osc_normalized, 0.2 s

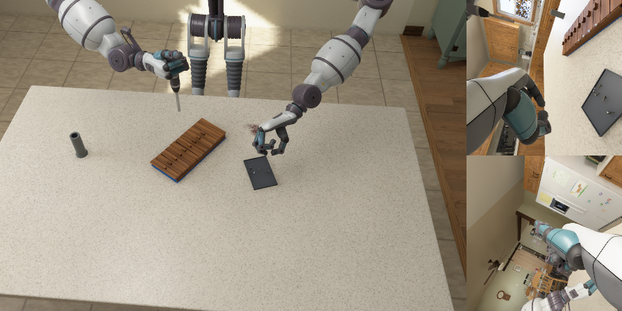R 630 11 515, -32 94 15, 95 32 0, 0, tips 86 116 98, 31 46 82, 7 43 72. L 717 273 156, 70 0 -72, -20 96 -20, 1, tips 24 -43 133, 27 -74 136, 8 -54 93. Base. Camera 1721 210 1376, -63 -4 -77, -8 100 1

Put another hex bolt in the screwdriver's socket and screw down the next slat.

[0.000, 0.000, 0.000, 0.000, 0.000, 0.000, 1.00, 0.000, 0.000, 0.000, 0.000, 0.000, 0.000, 0.000, 0.000, 0.000, -0.051, 0.011, -0.065, -0.264, 0.286, 0.235, 0.98, 0.000, 0.000, 0.000, 0.000, 0.000, 0.000, 0.000, 0.000, 0.000, 0.000, 0.000, 0.000]
